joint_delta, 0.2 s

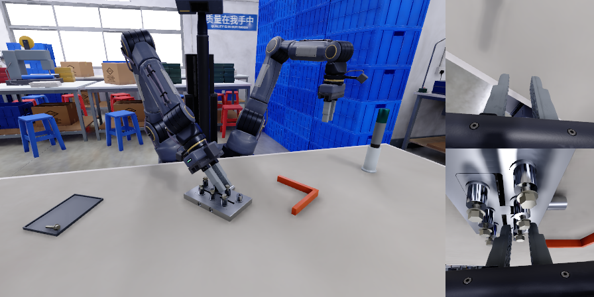R joints -28 25 -14 112 35 16 115, 506 -32 45, 48 47 -74, -71 71 -1, 20. L joints -24 -6 -37 93 -23 87 17, 332 401 172, 1 0 -100, 50 -86 1, 25. Torso joints 309. Base. Camera 1046 -164 369, -91 22 -36, 23 97 0

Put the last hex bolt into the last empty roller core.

R478492478494487516520500 B500500500
